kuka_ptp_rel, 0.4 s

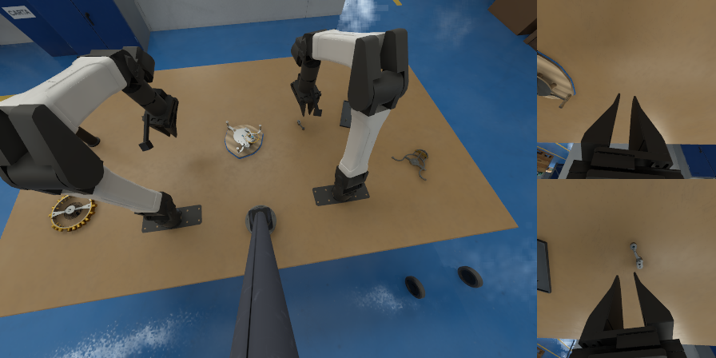R joints 12 21 93 61 94 1, 392 -241 59, 9 -5 -100, -18 98 -6, 24. L joints 8 -3 108 63 88 -9, 325 264 112, 20 -6 -98, 30 95 0, 21. Camera -103 -9 621, 38 -6 -92, -15 -99 0

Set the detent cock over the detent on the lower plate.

R: PTP_REL {A1 1.80, A2 -0.84, A3 6.91, A4 -1.91, A5 -3.24, A6 -6.53}
L: GRIP(21.5)
